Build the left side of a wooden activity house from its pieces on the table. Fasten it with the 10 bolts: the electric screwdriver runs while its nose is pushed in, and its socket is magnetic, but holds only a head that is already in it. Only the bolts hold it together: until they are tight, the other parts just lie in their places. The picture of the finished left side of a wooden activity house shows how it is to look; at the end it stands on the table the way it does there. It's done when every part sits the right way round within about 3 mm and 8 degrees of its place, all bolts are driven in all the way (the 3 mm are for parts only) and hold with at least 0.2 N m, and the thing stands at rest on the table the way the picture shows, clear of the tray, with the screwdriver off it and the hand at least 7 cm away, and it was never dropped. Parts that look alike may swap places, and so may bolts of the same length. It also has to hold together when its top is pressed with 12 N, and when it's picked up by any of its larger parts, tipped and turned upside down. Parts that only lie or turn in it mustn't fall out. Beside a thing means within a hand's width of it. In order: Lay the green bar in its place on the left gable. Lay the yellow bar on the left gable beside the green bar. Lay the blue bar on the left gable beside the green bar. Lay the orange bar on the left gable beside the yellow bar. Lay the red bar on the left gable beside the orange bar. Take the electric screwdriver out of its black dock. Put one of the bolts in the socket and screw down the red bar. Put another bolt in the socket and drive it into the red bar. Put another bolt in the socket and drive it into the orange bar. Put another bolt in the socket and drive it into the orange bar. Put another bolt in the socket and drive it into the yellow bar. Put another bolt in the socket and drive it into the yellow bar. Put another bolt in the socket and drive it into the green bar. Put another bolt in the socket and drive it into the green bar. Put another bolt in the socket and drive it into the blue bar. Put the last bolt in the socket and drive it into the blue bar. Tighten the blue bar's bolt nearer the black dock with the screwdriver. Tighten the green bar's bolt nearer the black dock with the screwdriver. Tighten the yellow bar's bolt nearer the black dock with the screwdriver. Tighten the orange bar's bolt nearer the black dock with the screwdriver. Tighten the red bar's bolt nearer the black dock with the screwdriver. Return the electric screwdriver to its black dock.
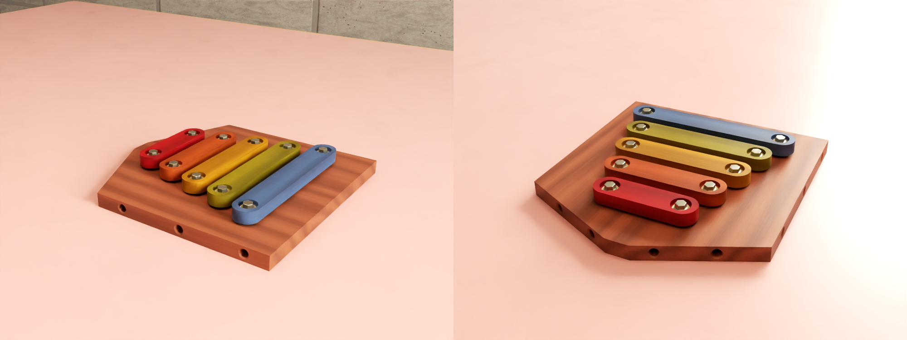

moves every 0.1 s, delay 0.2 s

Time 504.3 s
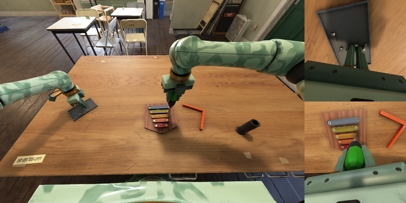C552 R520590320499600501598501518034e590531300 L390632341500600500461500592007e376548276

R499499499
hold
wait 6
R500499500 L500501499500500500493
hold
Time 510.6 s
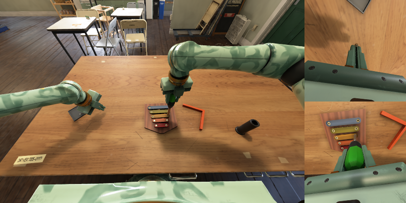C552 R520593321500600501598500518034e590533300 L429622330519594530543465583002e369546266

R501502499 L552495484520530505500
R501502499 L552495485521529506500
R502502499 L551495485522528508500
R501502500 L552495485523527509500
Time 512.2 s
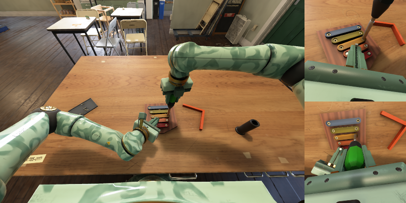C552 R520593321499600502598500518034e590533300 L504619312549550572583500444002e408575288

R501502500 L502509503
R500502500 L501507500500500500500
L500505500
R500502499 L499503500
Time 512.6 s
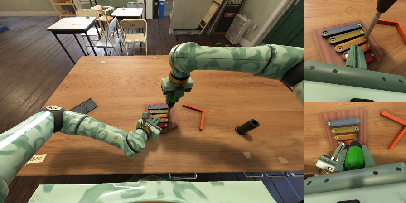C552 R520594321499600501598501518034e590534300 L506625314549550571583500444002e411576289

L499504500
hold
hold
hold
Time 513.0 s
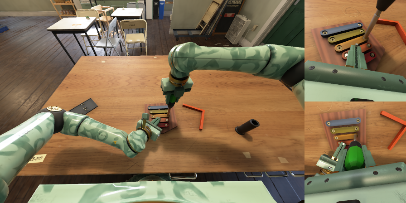C552 R520594321499600502598501518034e590534300 L506625314549549572583500444002e411577289

hold
hold
hold
hold
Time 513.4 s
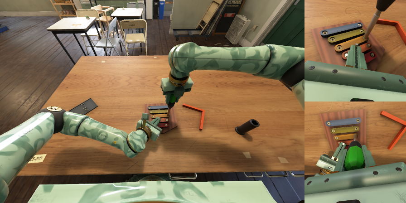C552 R520594321499600502598501518034e590534300 L506625314549549572583500444002e411577289

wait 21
R500501500
R500499500
R500496500
R500492500
R499485500
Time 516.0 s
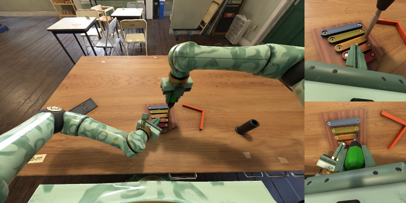C552 R520593321499600501598500518034e590533300 L506625314549549572583500444002e411577289

R498479500
R493478504498500501500 L499502500
R486477508496500502500 L498499499
R475478512494500504500 L495492496
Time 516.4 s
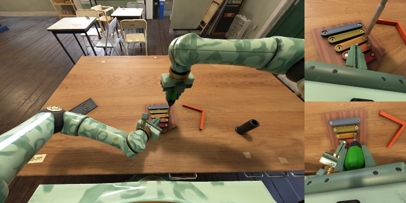C552 R519587321499600501598501518034e590530300 L506625314549549572583500444002e411577289

R465480516492500506500 L491484493
R459483518491500507500e461502512 L482482495
R457484519490500507500 L472484500
R456484519490500507500 L462488507
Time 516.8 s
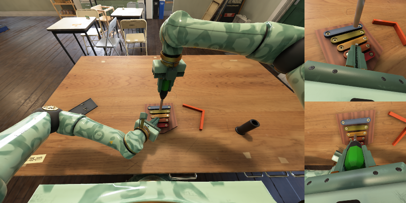C552 R508579327493599490598509518034e581526303 L504621312549550571583500444002e409575289

R457484518490500507500 L457492514e459470491
R463487515492500506500 L456495517
R470491512494500505500 L458496518
R481497506496500503500 L467497514
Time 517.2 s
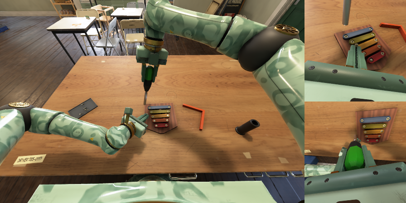C552 R490573335483595475597521516034e561526307 L488616316549550572583500444002e395567286

R490502501 L477498510
R497504499500500501500 L488499505
R499503499
R500501499
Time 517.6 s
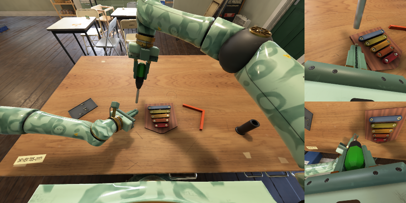C552 R483572337480593470596525515034e549527306 L475615322549550571583500444002e383558280

hold
hold
hold
hold
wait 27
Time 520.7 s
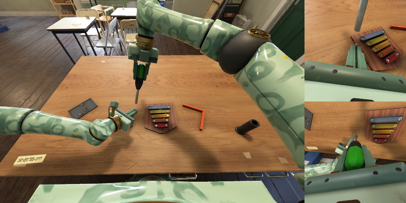C552 R483573337480593471596525515034e549528306 L475615322549550571583500444002e383557280

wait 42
R500499499
R500501497
R500504495
R500507493
R500508492
R499508492
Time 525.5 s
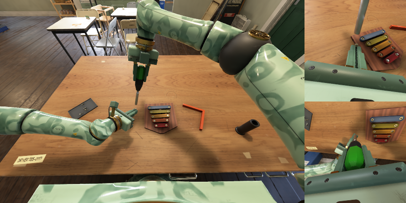C552 R483575336480593471596525515034e550529307 L475615322549550571583500444002e383557280

R499507493
R499506495 L500499499
R499505497
R499504497
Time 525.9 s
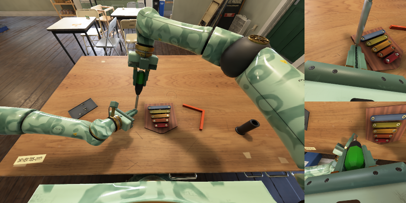C552 R482579333480593471596525515034e552531307 L475615322549550571583500444002e383557280

R499504497 L500498500
R499506497
R499506497
R499506497
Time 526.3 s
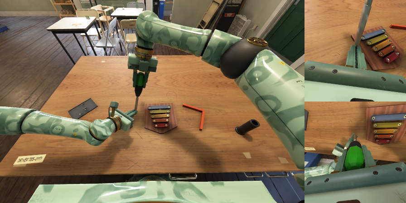C552 R482581332480593471596525515034e553532307 L475616322548551571583500444002e383557280

R499504497
hold
hold
R499501499
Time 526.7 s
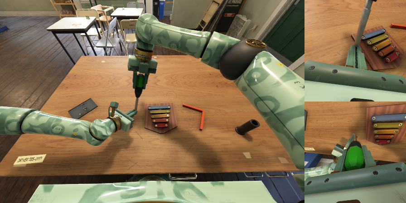C552 R482582332480593471596525515034e553533307 L475616322548551571583500444002e383557280

R499499499
R500497499
R500497499
R500497499
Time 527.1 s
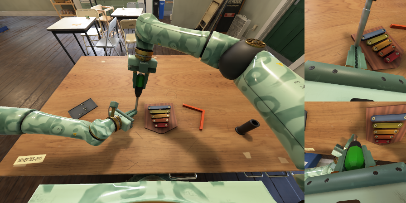C552 R482582332480594471596525515034e552533307 L475616322549551571583500444002e383557280

R500498499
hold
R500499499
hold
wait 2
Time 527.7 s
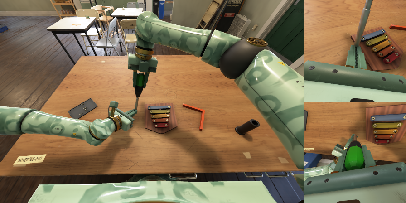C552 R482581332480594471596525515034e553532307 L475615322549550571583500444002e382557280

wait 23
L500500500500500500514
L500500500500500500510
hold
hold
hold
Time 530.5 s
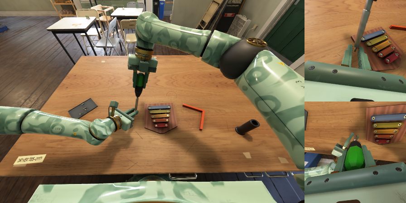C552 R482581332480593471596525515034e553533307 L475615322549550571583500444012e382557280

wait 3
R500497500 L500499499
R501494501
R502489502 L499498497
R504484503 L497497494
R508484500502500498500 L493495489
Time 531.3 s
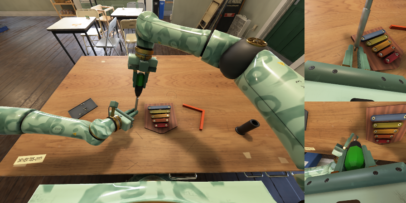C552 R482580332480593470596525515034e552532307 L475615322549550571583500444012e382557280

R513488494506500496500 L489493484499499499500
R519496485511500493500 L483493483495497496495
R525503476515500491500 L476495487489492492500
R527508472516500490500 L469498494481485488500e478482477
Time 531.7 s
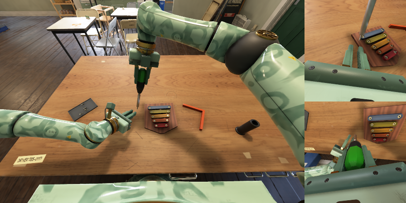C552 R485575332482595474596522516034e556528307 L472614318549551571583499444012e379556276

R524509475513500491500 L464501501474479484500
R518509482509500493500 L461503506469474481500
R510508489505500495500 L459504508468470481500
R504506495 L458504508469468482500
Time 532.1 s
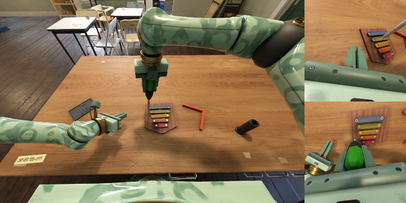C552 R495578323495600496598506518034e568523306 L460613315544560566590473465005e370550267

R501504498 L458503508470466484500
R500504499 L459503508471465485500
R500502499501500500500 L460503508473464487500
R500501499 L459503507474462489500
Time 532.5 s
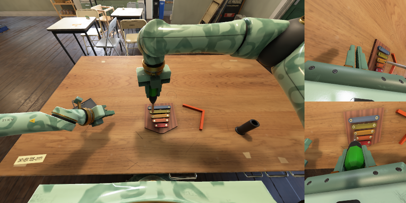C552 R498582320499600500598500519034e569523305 L443615319535577553581446524005e365542258

L459503507474460491500e500489502
L459503507475459493500
L459503507477459496500
L458503506478458498500
